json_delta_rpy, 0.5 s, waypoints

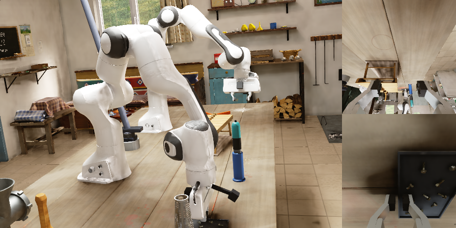R 501 -719 20, 0 0 -100, -3 -100 0, 12. L 541 336 164, -6 -42 -91, 99 -14 0, 60. Camera 720 -1784 579, -26 94 -22, 97 24 -9

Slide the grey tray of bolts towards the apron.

{"right": {"position": {"x": 0.0, "y": 0.0, "z": -2.0}, "grip": 0.11}, "left": {"position": {"x": 0.0, "y": 0.1, "z": 0.0}}}
